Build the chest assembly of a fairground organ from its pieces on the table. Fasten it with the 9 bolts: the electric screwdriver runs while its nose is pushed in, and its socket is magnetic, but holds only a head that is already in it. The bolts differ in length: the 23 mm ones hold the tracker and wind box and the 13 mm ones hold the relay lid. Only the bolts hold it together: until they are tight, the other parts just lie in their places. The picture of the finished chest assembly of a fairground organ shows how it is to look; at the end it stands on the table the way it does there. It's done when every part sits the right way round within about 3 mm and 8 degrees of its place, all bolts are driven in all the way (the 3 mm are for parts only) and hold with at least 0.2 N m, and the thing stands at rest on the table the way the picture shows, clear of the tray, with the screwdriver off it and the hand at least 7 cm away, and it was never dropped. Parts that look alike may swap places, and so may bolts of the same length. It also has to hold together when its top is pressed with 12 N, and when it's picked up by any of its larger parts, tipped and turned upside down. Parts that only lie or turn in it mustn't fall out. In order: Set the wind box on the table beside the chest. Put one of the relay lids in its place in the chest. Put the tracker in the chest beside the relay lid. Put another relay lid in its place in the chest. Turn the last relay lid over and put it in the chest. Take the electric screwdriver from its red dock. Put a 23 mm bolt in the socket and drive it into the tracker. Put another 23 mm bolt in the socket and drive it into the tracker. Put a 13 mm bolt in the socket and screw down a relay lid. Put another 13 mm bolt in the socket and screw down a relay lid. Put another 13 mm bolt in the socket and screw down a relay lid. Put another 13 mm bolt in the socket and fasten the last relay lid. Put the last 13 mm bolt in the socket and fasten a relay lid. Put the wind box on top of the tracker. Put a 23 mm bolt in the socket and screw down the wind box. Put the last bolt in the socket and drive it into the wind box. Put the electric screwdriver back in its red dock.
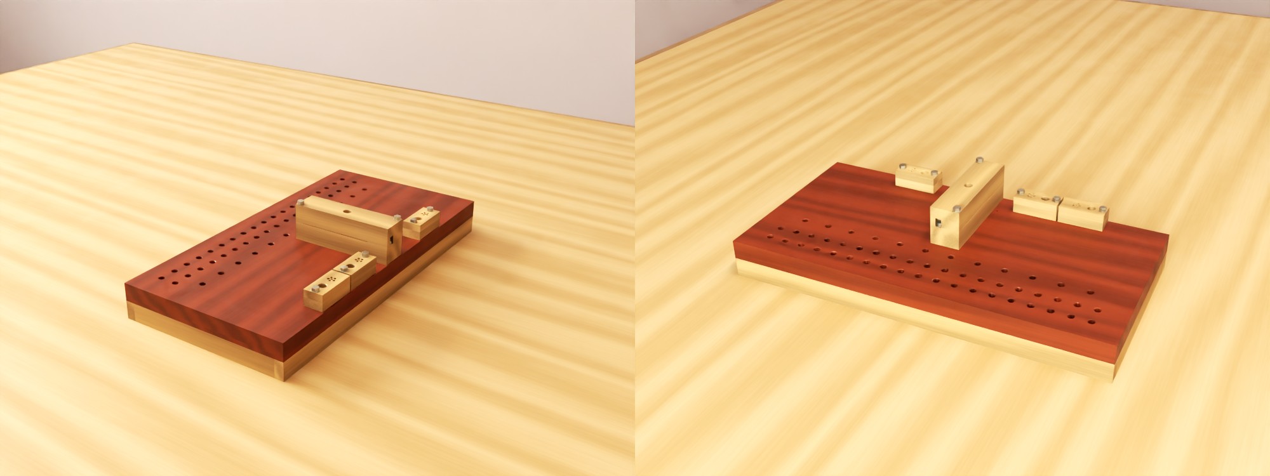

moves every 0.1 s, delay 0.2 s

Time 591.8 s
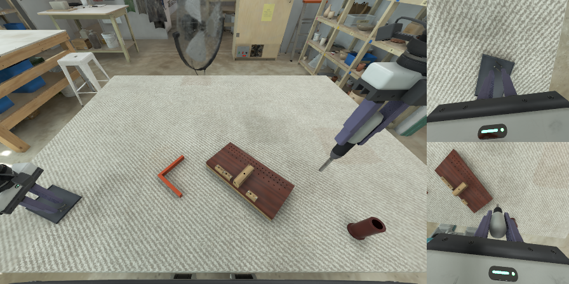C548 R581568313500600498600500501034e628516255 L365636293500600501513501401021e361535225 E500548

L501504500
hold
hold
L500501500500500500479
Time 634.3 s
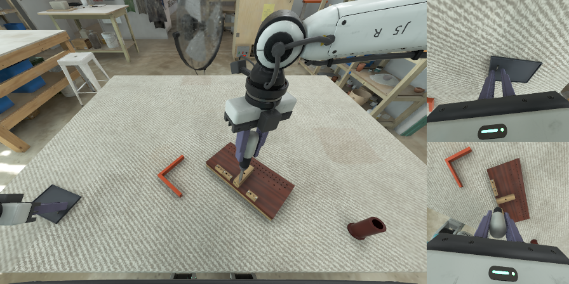C548 R521582312500600498594500535034e591502287 L367636294501590543400502497017e364522210 E500548

hold
L500501500500500500483
hold
hold
hold
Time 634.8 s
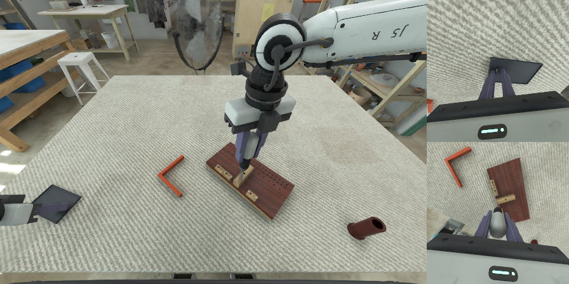C548 R521583312500600498594500535034e591502287 L366637294501590543400502497017e363522211 E500548

hold
hold
hold
hold
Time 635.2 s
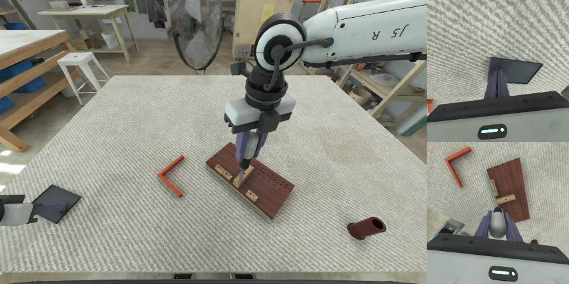C548 R521583312500600498594500535034e591502287 L366637294501590543400502497002e363522211 E500548

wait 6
L500500500
L500497500
L500495499
L498494498
L497496496
L498501496
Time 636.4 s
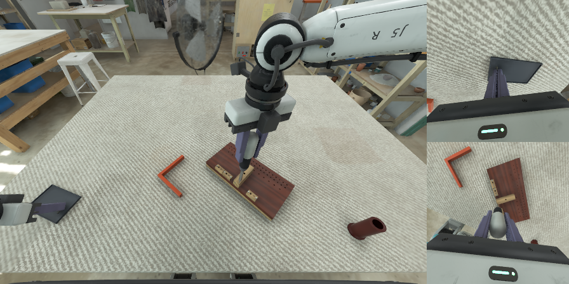C548 R521583312500600498594500535034e591502287 L366636293501590543400502497002e364522211 E500548

L499505496
L499506498
L499504500
L500502500
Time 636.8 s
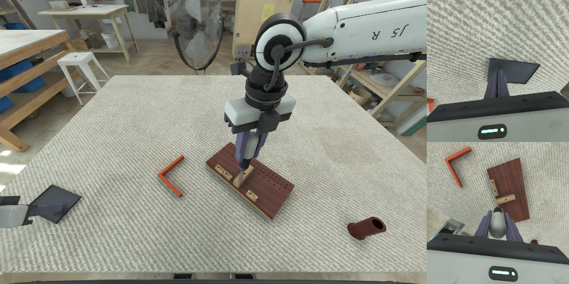C548 R521583312500600498594500535034e591502287 L365636292501590543400502497002e364521210 E500548

L500500500500500500514
L500500499500500500507
hold
L500500500
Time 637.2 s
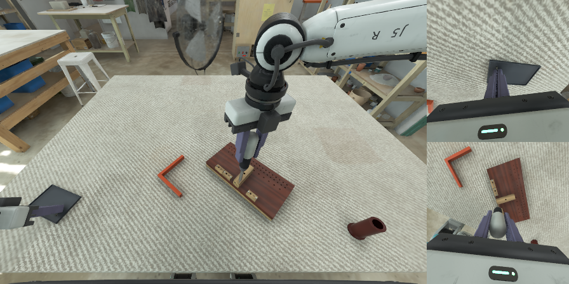C548 R521583312500600498594500535034e591502287 L365637292501590543400502497002e364521210 E500548

L500501500497500500500
L500502500491500500500
L499502499486500500500
L500503498481500500500
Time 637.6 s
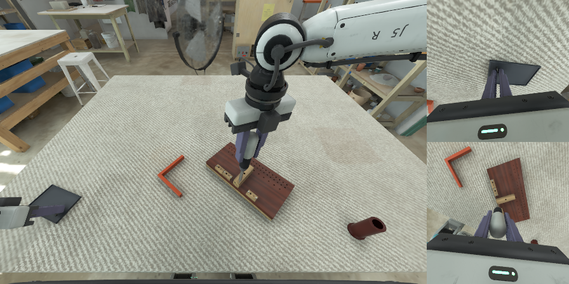C548 R521583312500600498594500535034e591502287 L365637292501591541400502497007e364521211 E500548

L501503498479500500500
L501503498480500500500
L500502498484500500500
L500503499492500500500
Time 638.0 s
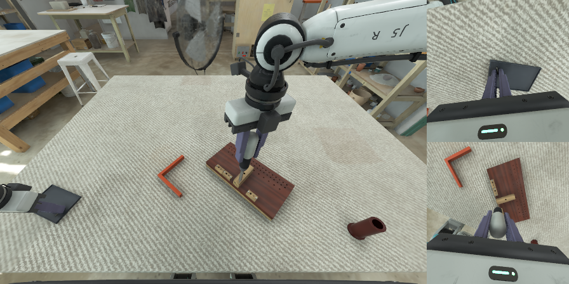C548 R521583312500600498594500535034e591502287 L365638290501599515400502496007e362528219 E500548

hold
L500502500
L500502500500500501493
hold
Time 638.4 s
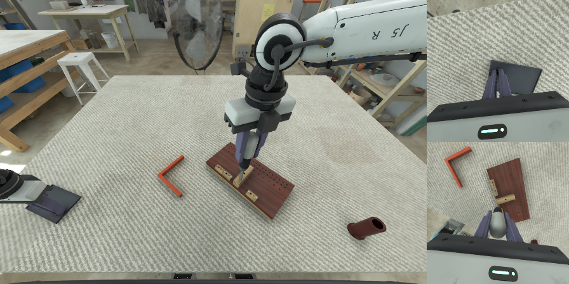C547 R521583312500600498594500535034e591502287 L366638290501600500400501496007e361534225 E500548

hold
hold
hold
hold
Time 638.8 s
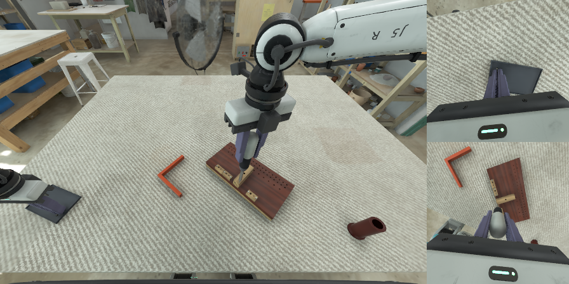C547 R521583312500600498594500535034e591502287 L366638290501600500400501496002e361534225 E500548

hold
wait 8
R499501500
R500502500
R500502500
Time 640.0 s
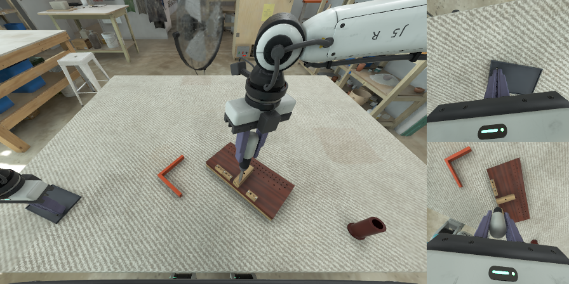C548 R521583312500600498594500535034e591502287 L366638290501600500400501496002e361534225 E500548

R500502500
R500502500
R500502500
R500501500
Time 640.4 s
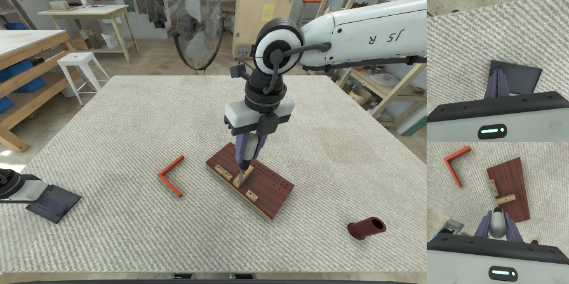C548 R521584312500600498594500535034e591503288 L366638290501600500400501496002e361534225 E500548

R499502500
R499503500
R499502500
R500501500
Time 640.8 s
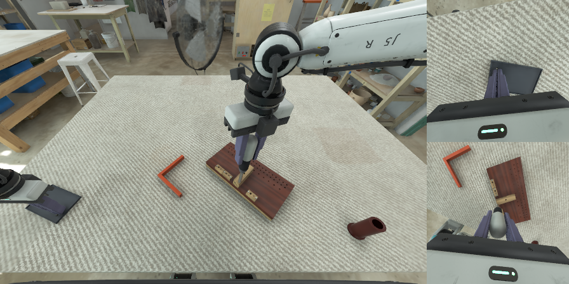C547 R521586312500600498594500535034e591503288 L366638290501600500400501496002e361534225 E500548

R500501500
hold
hold
hold
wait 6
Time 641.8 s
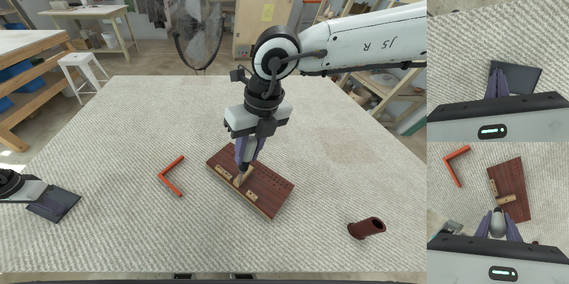C547 R521586312500600498594500535034e591504288 L366638290501600500400501496002e361535225 E500548

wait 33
L500500500
R500502500 L500497500
R500503500 L499491500
R500504500 L499483500
R500505500 L502480500500499499500
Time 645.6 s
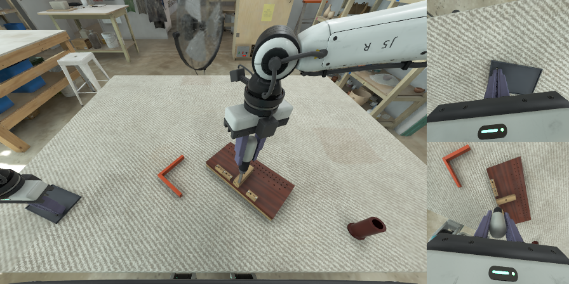C548 R521586312500600498594500535034e591504288 L366638289501600500400501496002e361534225 E500548

L506480501500498499500
L516484505500495498500
R501504500 L529489510500490497500
L538494512500487495500
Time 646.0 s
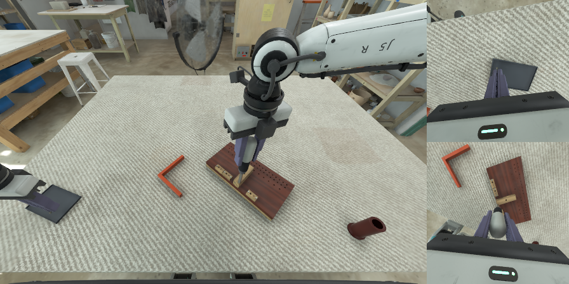C547 R521587312500600498594500535034e591504289 L367630290501600500400501495002e361531222 E500548

L543496512500485495500
L546498512500484495500
L548498512500484494500
L549497512499484494500
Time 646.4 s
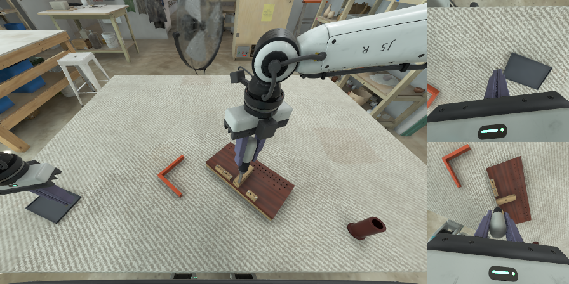C547 R521587312500600498594500535034e591504288 L383626294507600501403507476002e361534226 E500548

L549496511499485494500e503511520
L548496511499485494500
L547496512499484494500
R500503500 L547496513498484494500
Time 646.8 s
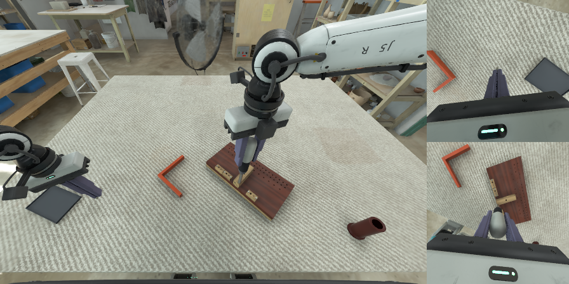C547 R521588312500600498594500535034e591504289 L405625299515599503412514454002e362541234 E500548

L547496513497484494500e509514527
L548496512497484494500
L548496512498485494500
L547496512497485494500
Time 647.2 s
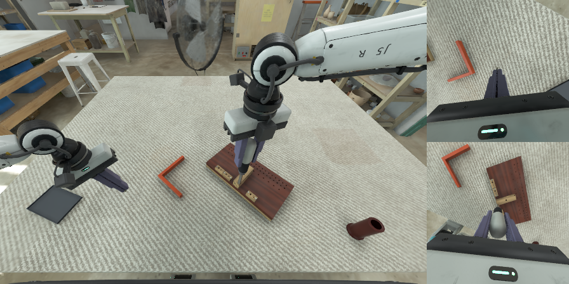C547 R521588312500600499594500535034e591504289 L426624305522597504428519434002e365548245 E500548

L546496514497485494500
L546496513497485494500
L545495512496484494500
L546495512496484494500e520511527
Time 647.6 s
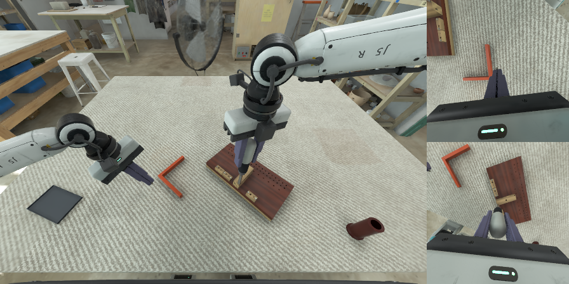C547 R521588312500600499594500535034e591505289 L447622310529595506446521418002e372555257 E500548

L548496512496485494500
L548497512496485494500
L547496512495485493500
L546496513495486493500
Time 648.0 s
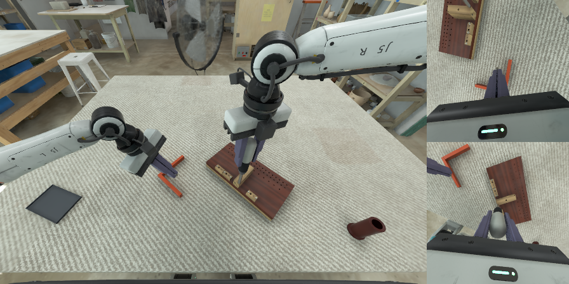C547 R521587312500600499594500535034e591504289 L468619316536593507469519407002e382560270 E500548

L547496514495486493500
L548496514494485493500
L547496514494485494500
L545497513494486494500
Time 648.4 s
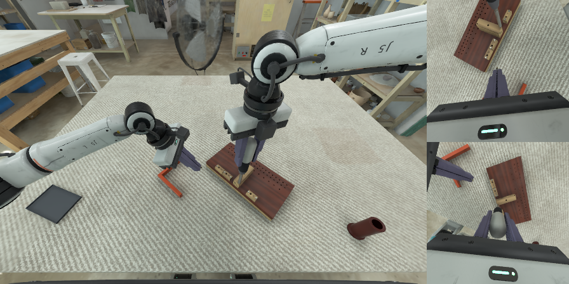C547 R521587312500600499594500535034e591504289 L490617322543590508492513401002e394565280 E500548

L544498512495487494500
L537501510496489494500
L525508507497492496500
L514515503498496497500
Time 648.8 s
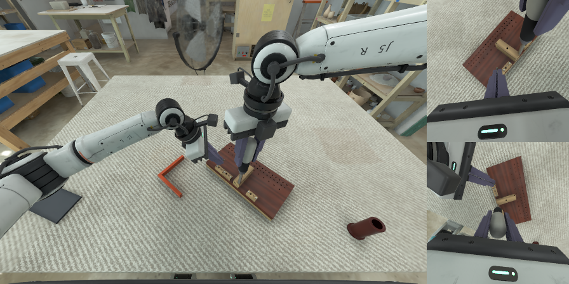C547 R521587312500600499594500535034e591504289 L510615328549587509514503401002e409569287 E500548

L506521501
L502521500
L500517500
L499512501
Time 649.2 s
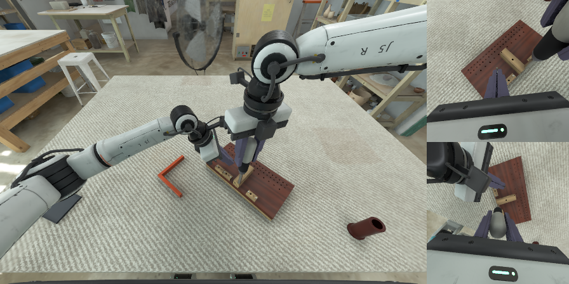C547 R521587312500600499594500535034e591504289 L518621331552585510521498402002e415572287 E500548

L499508501
L500506500
L500505500
L500504500
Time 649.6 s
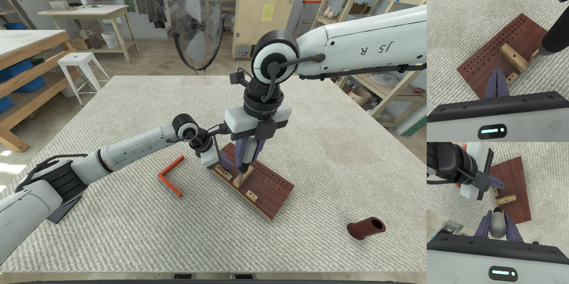C547 R521587312500600499594500535034e591504289 L518627331552585510521499402002e415575286 E500548

L500504500
L500504500
L499505499500499501500
hold
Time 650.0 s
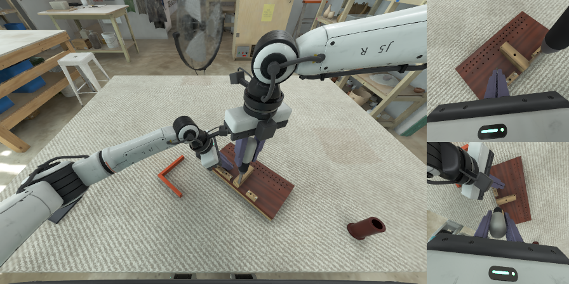C547 R521587312500600499594500535034e591504289 L518628331553584510521499402002e416575286 E500548

hold
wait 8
R500503500
R500504500
hold
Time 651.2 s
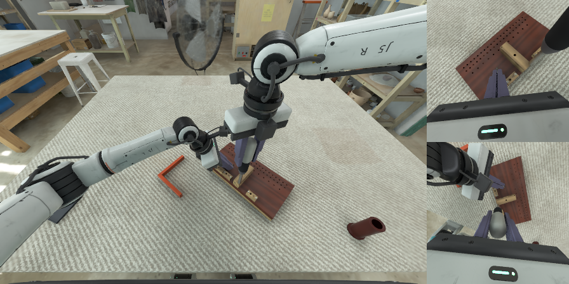C547 R521588312500600499594500535034e591504289 L518628331552584511522499402002e415575286 E500548

R501504501
hold
hold
R500503500
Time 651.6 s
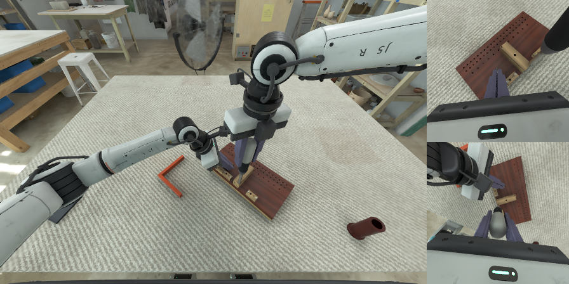C547 R521588312500600499594500535034e591504289 L518628331552584511522499402002e415575286 E500548

hold
hold
hold
R500504501
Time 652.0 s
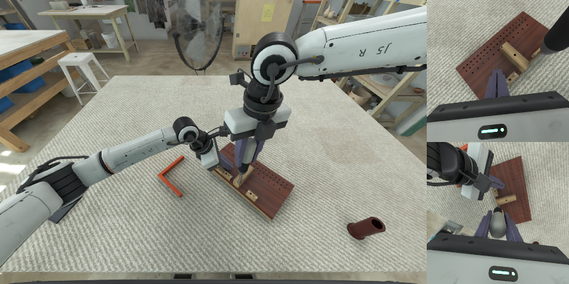C547 R521588312500600499594500535034e591504289 L518628331552584511522499402002e415575286 E500548

hold
hold
hold
R500504500
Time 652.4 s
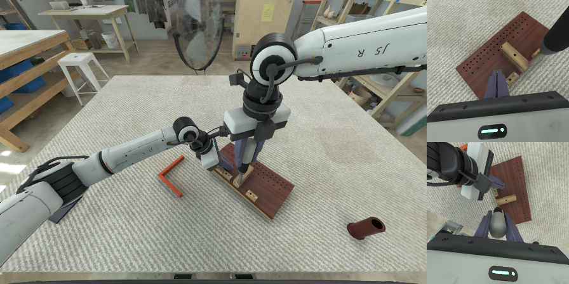C547 R521588312500600498594500535034e591505289 L518628331552584511522499402002e415575286 E500548

hold
hold
hold
hold
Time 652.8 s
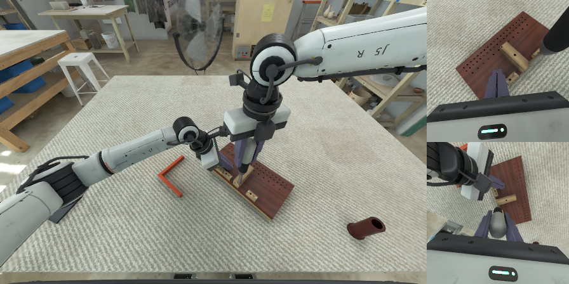C547 R521588312501600499594500535034e591505289 L518628331552584511522499402002e415575286 E500548

hold
hold
hold
hold
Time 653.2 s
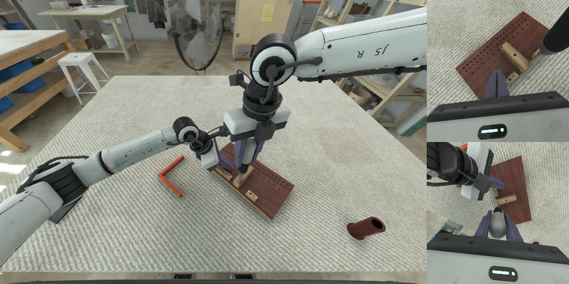C547 R521588312501600499594500535034e591505289 L518628331552584511522499402002e415575286 E500548

R501504500
hold
hold
hold
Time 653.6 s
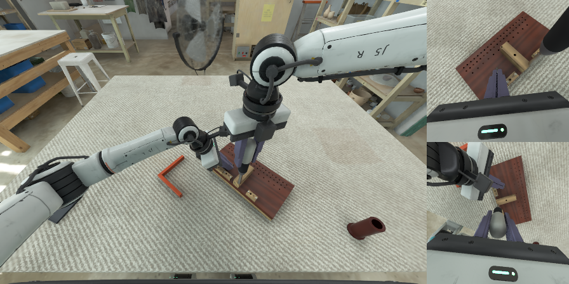C547 R521589312500600499594500535034e591505289 L518628331552584511522499402002e415575286 E500548

hold
hold
hold
hold
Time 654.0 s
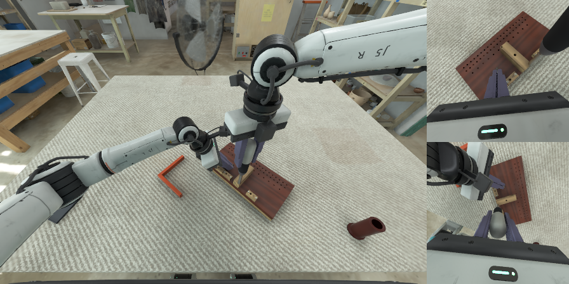C547 R521589312500600499593500536034e591505289 L518628331552584511522499402002e415575286 E500548

hold
hold
hold
hold
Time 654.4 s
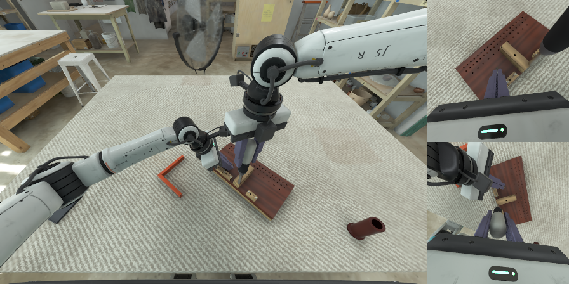C547 R521589312500600499594500535034e591505289 L518628331552584511522499402002e415575286 E500548

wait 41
R500502501
R500501501500499500500
R500499501500498500500
R501496501500497500500 L499504499
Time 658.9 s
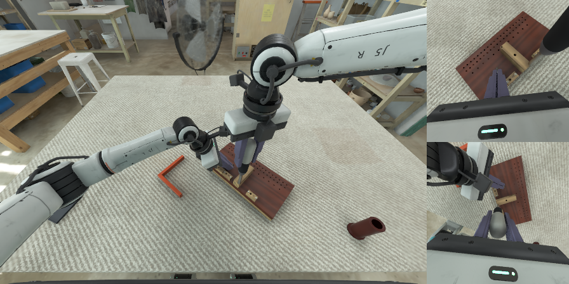C547 R521589312500600498594500535034e591505289 L518628331552584511522499402002e415575286 E500548

R501492501 L499500499
R501487500 L499496499
R500483500 L499489499
R499482500 L499484499
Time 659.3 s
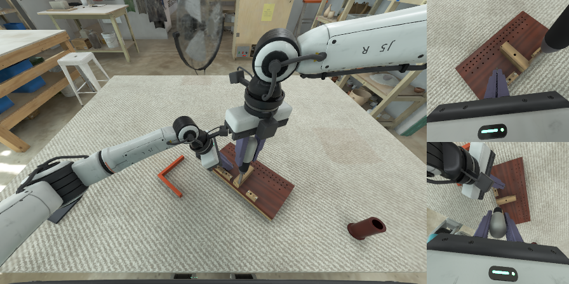C548 R521586312500600498592500538034e591504288 L517628330552585511522499402002e415575286 E500548

R497483500500500504500 L495482496500501498500
R495485499499500508500 L489481493500502497500
R491488499499500514500e522506491 L480482488500502496500
R487492499499501520500 L472485483500503494500
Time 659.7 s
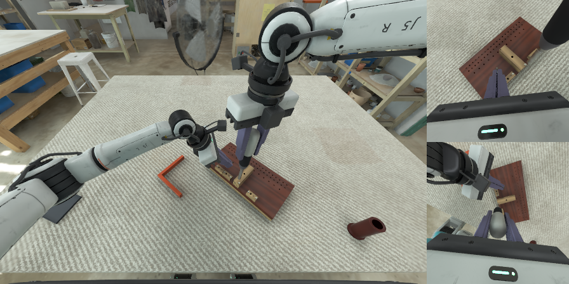C548 R520579311496600498592504538034e593502287 L516621329553584511521499402002e413573286 E500548

R484493498498501524500 L467488480500503492500
R484494499497501526500 L464490478500503492500
R484495499497501525500 L462492478501504492500
R484498498498502523500 L461494477501504492500
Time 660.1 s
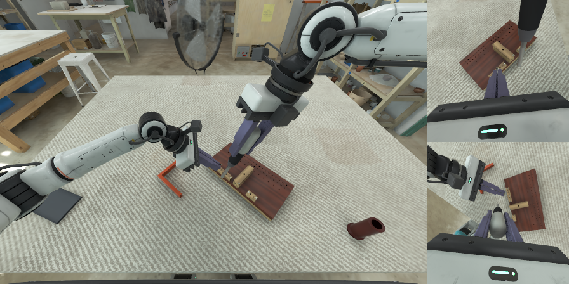C548 R515576311466594496587534537034e605509282 L503615321561578509518498402002e398572278 E500548

R484502498499501517500 L464495479500503492500
R486505499499500511500 L469495481500503493500
R490506499499500506500 L477497486500502495500
R494506499 L485499491500501497500
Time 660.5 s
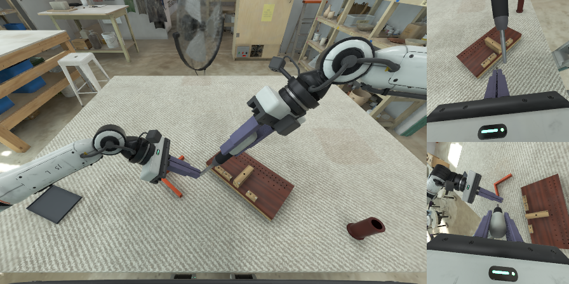C547 R508576310439579494573559534034e615521277 L487611312570571508513498401002e380569262 E500548

R497504499 L493500494500501499500
hold
hold
hold
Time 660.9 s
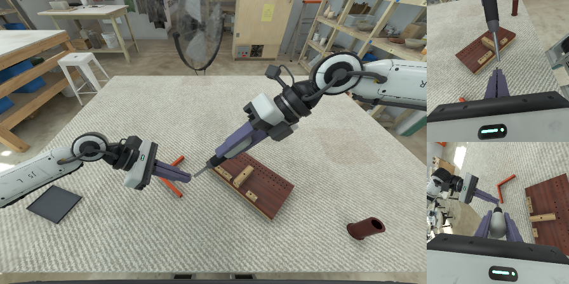C548 R505579310436577493571562534034e615524278 L481611308573568507511498401002e374566253 E500548

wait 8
R500499500
hold
hold
hold
hold
hold
R499500501
R497501502
R496502503
R495503503
